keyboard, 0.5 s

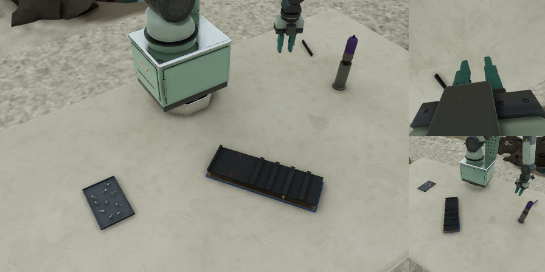R 290 821 1244, -1 100 -1, -100 -1 -6, 28. Camera 898, -1 72 69, 100 1 0

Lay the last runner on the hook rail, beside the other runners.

> d22 f15 w86 q5
